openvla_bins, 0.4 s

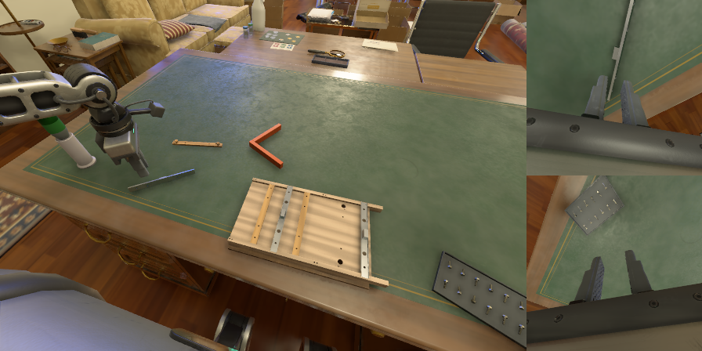R 432 11 256, 0 64 77, -47 -68 56, 30. L -295 -19 535, 0 64 76, 37 71 -60, 20. Base. Head 17 50. Camera 462, 0 -64 -77

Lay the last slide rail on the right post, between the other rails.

128 128 128 128 128 128 69 127 129 129 128 128 128 45 128 128 128 128 128
